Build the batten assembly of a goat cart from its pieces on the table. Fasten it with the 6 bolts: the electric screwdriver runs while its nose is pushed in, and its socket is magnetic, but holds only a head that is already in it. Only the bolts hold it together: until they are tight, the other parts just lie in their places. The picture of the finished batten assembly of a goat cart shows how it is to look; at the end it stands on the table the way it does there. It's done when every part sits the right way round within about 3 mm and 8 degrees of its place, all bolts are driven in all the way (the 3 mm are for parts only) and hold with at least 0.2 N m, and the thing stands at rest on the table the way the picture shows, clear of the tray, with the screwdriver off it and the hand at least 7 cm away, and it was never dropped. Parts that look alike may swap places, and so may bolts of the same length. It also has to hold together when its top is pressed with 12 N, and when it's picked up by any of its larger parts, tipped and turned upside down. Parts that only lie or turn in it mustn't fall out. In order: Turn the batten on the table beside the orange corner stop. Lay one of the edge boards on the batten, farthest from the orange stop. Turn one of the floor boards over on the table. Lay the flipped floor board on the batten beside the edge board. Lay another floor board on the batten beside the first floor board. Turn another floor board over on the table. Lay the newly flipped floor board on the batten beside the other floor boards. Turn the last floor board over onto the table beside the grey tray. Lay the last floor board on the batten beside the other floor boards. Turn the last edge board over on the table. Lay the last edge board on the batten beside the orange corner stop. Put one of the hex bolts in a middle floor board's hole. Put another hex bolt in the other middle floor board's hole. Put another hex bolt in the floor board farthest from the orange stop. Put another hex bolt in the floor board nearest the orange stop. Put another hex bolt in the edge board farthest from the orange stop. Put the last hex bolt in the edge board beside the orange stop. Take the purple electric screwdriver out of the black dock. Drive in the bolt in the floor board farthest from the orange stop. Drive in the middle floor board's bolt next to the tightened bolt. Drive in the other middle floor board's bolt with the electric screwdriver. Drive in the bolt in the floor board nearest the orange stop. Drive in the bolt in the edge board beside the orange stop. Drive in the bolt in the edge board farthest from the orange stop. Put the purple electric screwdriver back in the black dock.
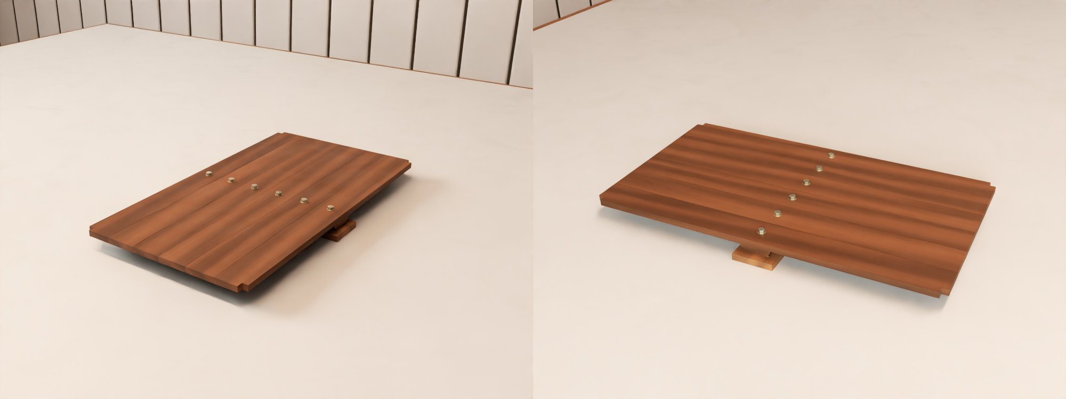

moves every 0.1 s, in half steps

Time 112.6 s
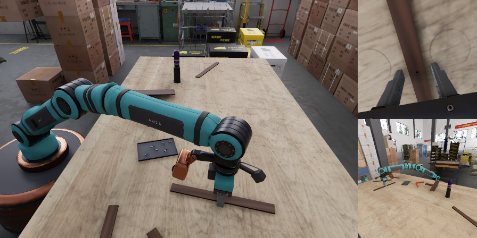C535 R529645350500600500474500403046

R499510502
R497510503
R496508501
R498496501
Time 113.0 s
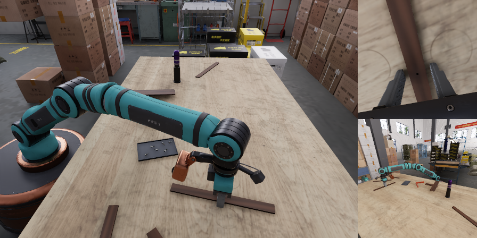C535 R529646350502600500474500403043

hold
hold
R497496503500500500503
R497496503500500500503
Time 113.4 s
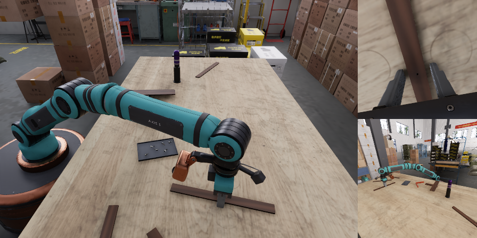C535 R529646350501600500474500403043

R497496503500500500503
R499496502500500500497
R498496501
R496492501500500500497
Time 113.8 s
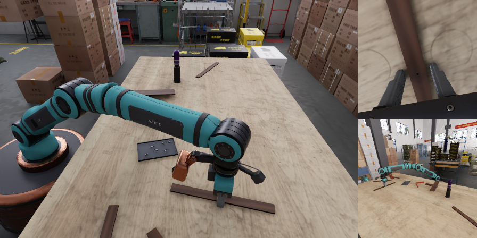C535 R529646350501600500474500403043

R496490499
R496490501500500500497
hold
R499496502500500500497
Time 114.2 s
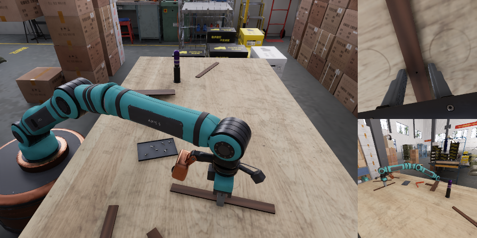C535 R529645349501600500474500403037

hold
R498496501500500500497
hold
R498496501500500500497
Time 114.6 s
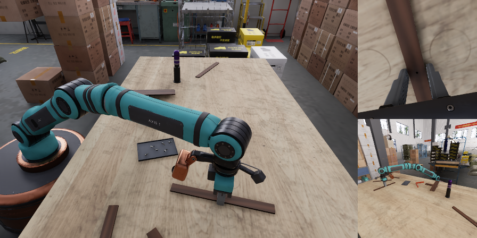C535 R529645349500600500474500403031

hold
R497496503500500500497
hold
hold
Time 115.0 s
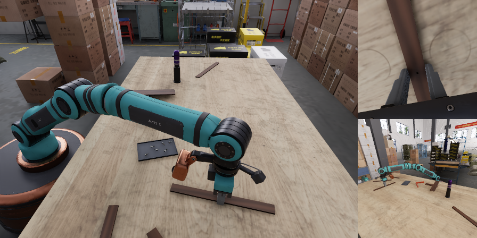C535 R529645349500600500474500403028

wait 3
R497490503
R495478503
R494456508499496498500
R491434513499490498500
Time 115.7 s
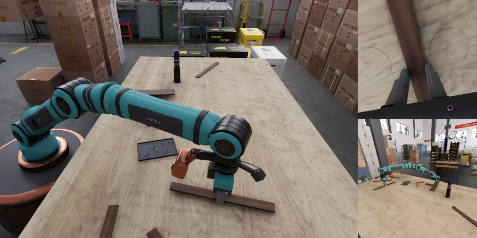C535 R529643350501600500474500403028

R483422531500478500500
R469424559500464500500
R453436588500452500500
R441450606500442500500
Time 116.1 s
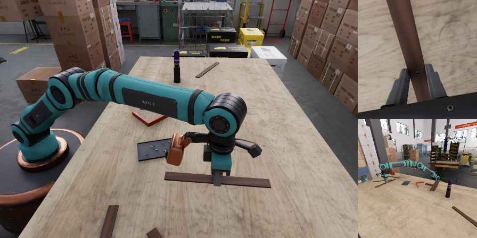C535 R525631358501600500493500400028

R438468611500436500500
R438484611500432500500
R440490614500428500500
R439492613500424500500
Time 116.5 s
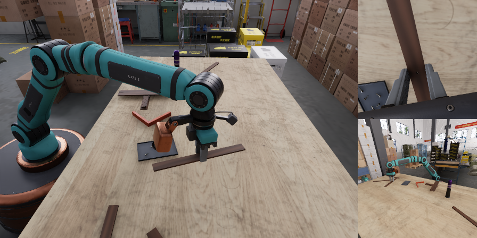C535 R514627377501600500533500406028

R441494615500420500500
R439498615500416500500
R439496615500414500500
R437494612500414500500
